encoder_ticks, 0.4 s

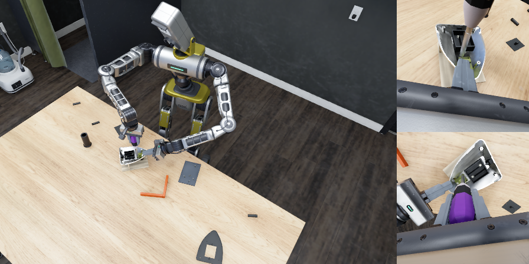R joints 95 19 -100 76 97 -83 46, 512 -77 952, -1 1 -100, 17 -98 -1, 32. L joints 53 31 -77 84 103 -28 128, 497 -31 849, 23 -84 -49, -96 -26 0, 0. Torso joints 418. Base. Camera 1345 524 2222, -62 -19 -76, -35 94 5
3128,2269,911,2911,3153,1099,2566,32,2647,2396,1171,3004,3219,1726,3509,0,418,0,0,2048

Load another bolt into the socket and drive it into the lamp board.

3126,2269,910,2911,3152,1101,2566,21,2647,2396,1170,3004,3219,1727,3509,0,418,0,0,2048
